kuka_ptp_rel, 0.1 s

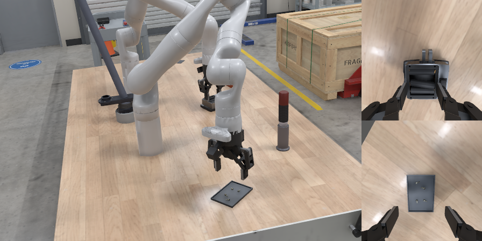R joints -20 49 68 112 -55 59 -28, 259 -694 82, 0 0 -100, -62 78 0, 85. L joints 78 49 50 99 -45 54 -120, 386 -27 65, 0 0 -100, 93 36 0, 57. Camera -45 -1741 753, 14 90 -41, 98 -20 -9

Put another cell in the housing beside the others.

L: PTP_REL {A1 0.40, A2 -0.18, A3 0.90, A4 0.00, A5 -0.10, A6 0.69, A7 0.25}
L: GRIP(62.5)
